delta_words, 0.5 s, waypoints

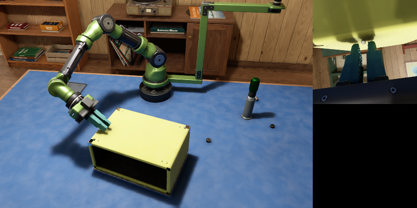R -194 645 714, 76 54 -35, 41 1 91, 12. Camera 814, -1 61 79, 100 1 0

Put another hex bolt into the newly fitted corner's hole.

R left 4 down 7 away 3 tipnear 10 cw 1 tipright 24
